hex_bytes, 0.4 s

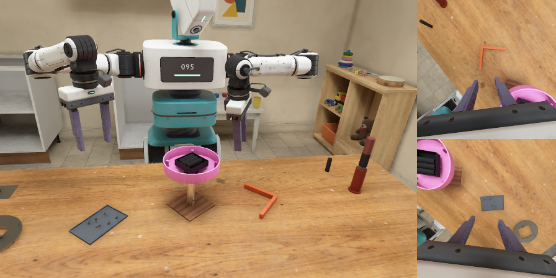R -311 387 747, 0 100 0, -70 0 -72, 68. L 126 435 873, 12 99 10, -34 14 -93, 48. Base. Camera 655, 2 44 90, 100 -4 0

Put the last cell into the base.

800800800800800800776B1E5299E08FA8C85149F4800800800
